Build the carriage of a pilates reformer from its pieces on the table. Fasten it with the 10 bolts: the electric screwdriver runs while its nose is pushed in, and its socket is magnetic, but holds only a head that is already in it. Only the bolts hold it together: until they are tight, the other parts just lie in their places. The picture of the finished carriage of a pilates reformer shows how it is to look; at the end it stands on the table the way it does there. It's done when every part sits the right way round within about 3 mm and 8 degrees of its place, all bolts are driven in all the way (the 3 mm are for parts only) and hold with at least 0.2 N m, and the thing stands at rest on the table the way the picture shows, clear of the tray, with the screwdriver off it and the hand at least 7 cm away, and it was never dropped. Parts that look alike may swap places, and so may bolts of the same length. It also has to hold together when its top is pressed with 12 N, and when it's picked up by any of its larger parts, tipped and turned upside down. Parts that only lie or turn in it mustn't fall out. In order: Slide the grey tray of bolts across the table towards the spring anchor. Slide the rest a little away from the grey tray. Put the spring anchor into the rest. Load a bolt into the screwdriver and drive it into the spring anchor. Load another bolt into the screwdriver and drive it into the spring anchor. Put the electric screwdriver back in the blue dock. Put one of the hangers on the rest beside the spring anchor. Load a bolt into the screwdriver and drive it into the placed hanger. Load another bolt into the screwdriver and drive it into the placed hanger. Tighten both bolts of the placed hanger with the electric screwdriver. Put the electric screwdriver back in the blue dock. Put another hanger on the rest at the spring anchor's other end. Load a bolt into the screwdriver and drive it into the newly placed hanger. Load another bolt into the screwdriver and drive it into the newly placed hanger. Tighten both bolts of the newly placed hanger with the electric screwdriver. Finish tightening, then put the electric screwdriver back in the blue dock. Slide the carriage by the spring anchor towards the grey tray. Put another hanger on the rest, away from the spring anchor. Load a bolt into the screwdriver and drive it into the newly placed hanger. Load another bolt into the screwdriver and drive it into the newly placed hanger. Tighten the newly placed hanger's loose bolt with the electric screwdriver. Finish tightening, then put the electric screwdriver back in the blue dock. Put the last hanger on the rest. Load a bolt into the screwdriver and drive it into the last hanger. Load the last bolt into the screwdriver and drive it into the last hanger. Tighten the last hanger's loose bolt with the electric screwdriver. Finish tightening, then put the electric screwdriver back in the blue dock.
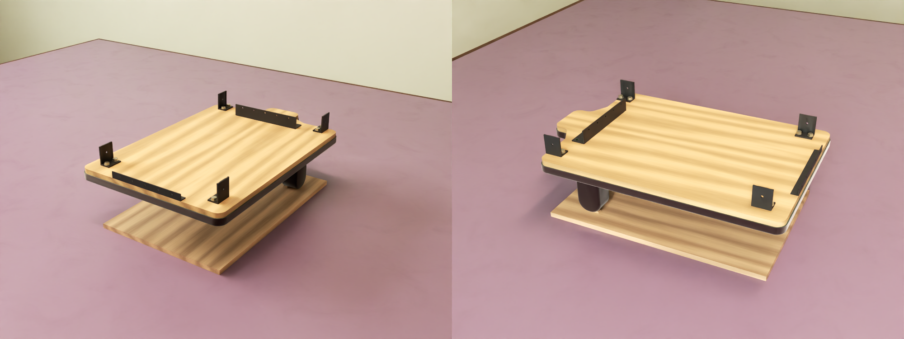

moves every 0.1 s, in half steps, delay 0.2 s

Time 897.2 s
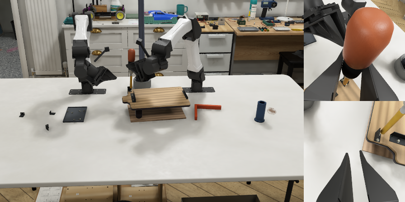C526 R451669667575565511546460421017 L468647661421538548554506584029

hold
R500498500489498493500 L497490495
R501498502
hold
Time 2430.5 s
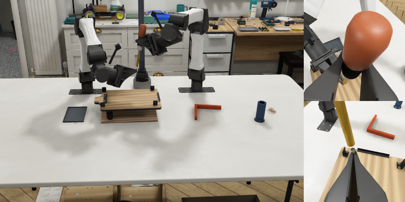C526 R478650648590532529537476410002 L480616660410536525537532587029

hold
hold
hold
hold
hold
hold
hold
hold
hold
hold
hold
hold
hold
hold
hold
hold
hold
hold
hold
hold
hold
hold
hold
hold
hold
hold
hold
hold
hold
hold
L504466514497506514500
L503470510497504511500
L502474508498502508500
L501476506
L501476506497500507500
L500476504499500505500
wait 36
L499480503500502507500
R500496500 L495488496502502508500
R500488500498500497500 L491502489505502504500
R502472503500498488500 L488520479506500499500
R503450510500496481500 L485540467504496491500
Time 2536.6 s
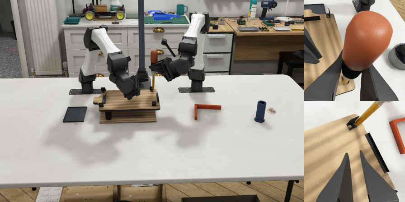C526 R485671646565561546574434484018 L495649660412540526529503596029

R485534523460444445500
R491530520467452452500
R494526517475462461500
R499522517
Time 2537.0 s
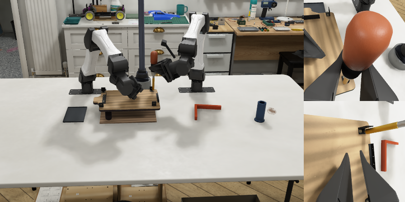C526 R482674648566556549555419519018 L495649660412540526529502596029

R500518516
hold
R502514515506492494500
R502512515
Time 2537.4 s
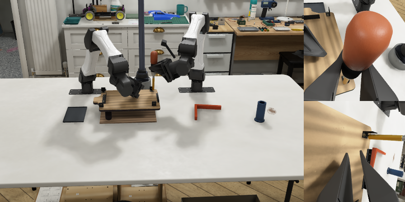C526 R481676648567554551542416533018 L495649660412540526529502596029

hold
hold
hold
hold
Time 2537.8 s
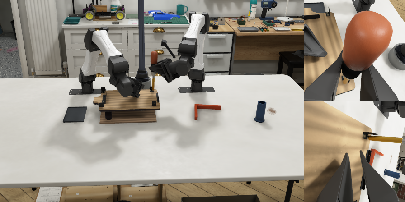C526 R481676648567553551540416536018 L495649660412540526529502596029

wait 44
R503510512
R500494500504504502500 L497484495501500509500
R498474485496512505500 L495476496504500511500
R498458478501524513500 L495474496505500513500
R503444477509536523500 L495472496508498514500
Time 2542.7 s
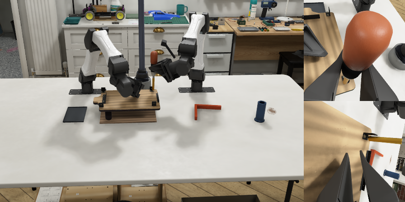C526 R481676648567553551540415535018 L495649660412540526529502596029

R507432480517546532500 L494472494
R510424478525558539500 L494472494510498513500
R514424476533564543500 L494472494510498513500
R517430474539570547500
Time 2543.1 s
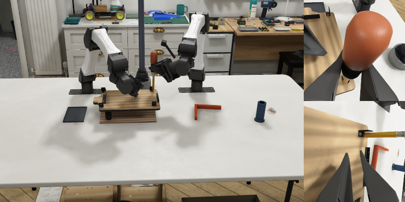C526 R482672648568556547552418523018 L495649660412540526529501596029

R518440468544574546500
R521448464546576547500 L494474494
R523470456550578549500
R525496448556578551500
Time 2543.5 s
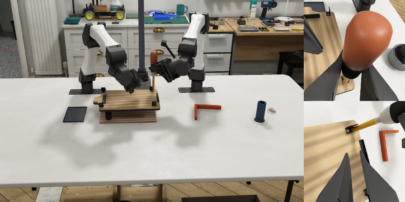C526 R484664646567562540572432485018 L495649660412540526529500596029

R524510442557578552500
R523516437557578550500
R523522433556578548500
R524532430556578548500
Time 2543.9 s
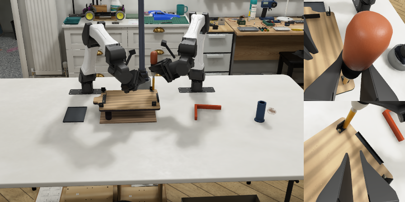C526 R487663643565566537574454451018 L495649660412540526529500596029

R521540429555576546500
R519544433552572544500
R514542438541562538500
R511536447533550532500
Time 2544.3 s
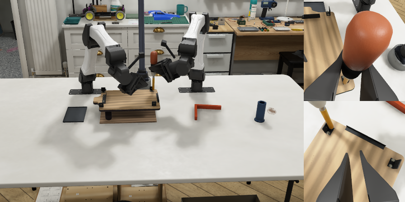C526 R490665637563570534560484422018 L495649660412540526529500596029

R507530456520536523500
hold
R503518470506516510500
hold
